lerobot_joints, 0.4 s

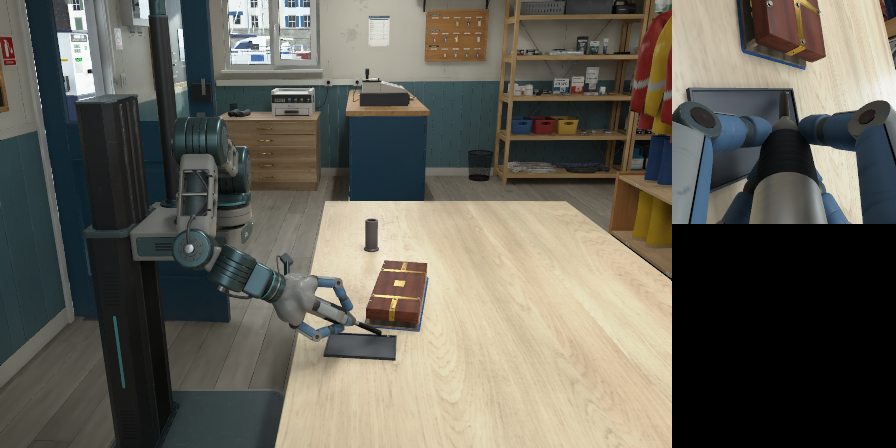R joints 55 34 59 99 -62 30 -7, 429 -421 836, 76 32 -56, 52 -83 23, 23, tips 0 -26 155, 28 0 156, 0 16 156, -15 0 156. Torso joints 578. Base. Camera 430 -1495 1374, -1 95 -30, 100 1 -1
{"j1.pos": 54.8, "j2.pos": 34.0, "j3.pos": 58.6, "j4.pos": 98.6, "j5.pos": -62.4, "j6.pos": 30.1, "j7.pos": -7.5, "grip.pos": 14, "thumb_x.pos": 0.0, "thumb_y.pos": -25.9, "thumb_z.pos": 155.2, "index_x.pos": 27.9, "index_y.pos": 0.0, "index_z.pos": 155.6, "middle_x.pos": 0.0, "middle_y.pos": 16.2, "middle_z.pos": 156.1, "ring_x.pos": -14.6, "ring_y.pos": 0.0, "ring_z.pos": 156.1, "t1.pos": 578.3, "forward.pos": 0.0, "left.pos": 0.0, "turn_left.pos": 0.0}

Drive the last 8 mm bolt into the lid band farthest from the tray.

{"j1.pos": 55.7, "j2.pos": 42.8, "j3.pos": 62.9, "j4.pos": 114.0, "j5.pos": -63.2, "j6.pos": 18.1, "j7.pos": -6.8, "grip.pos": 5, "thumb_x.pos": -1.0, "thumb_y.pos": 0.1, "thumb_z.pos": 141.2, "index_x.pos": -13.1, "index_y.pos": -7.0, "index_z.pos": 127.6, "middle_x.pos": -3.0, "middle_y.pos": -15.8, "middle_z.pos": 133.1, "ring_x.pos": 20.4, "ring_y.pos": -10.0, "ring_z.pos": 129.1, "t1.pos": 578.5, "forward.pos": 0.0, "left.pos": 0.0, "turn_left.pos": 0.0}
